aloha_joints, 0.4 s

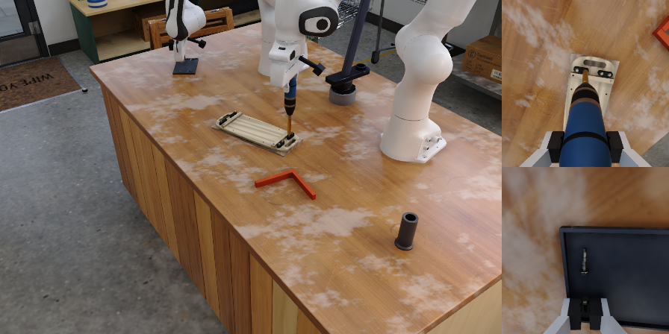R joints -10 27 -26 149 38 9 -36, 344 -663 18, -6 -9 -99, 56 82 -10, 7. L joints 30 -19 11 157 5 43 -22, 344 116 217, -1 3 -100, 87 49 0, 36. Camera 1173 1180 917, -43 -67 -60, -84 55 -2
[0.530, -0.333, 0.194, 2.747, 0.079, 0.751, -0.393, 0.45, -0.173, 0.467, -0.449, 2.595, 0.661, 0.152, -0.637, 0.09]

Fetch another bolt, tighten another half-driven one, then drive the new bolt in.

[0.531, -0.335, 0.193, 2.745, 0.080, 0.755, -0.393, 0.00, -0.161, 0.466, -0.450, 2.599, 0.661, 0.151, -0.626, 0.10]
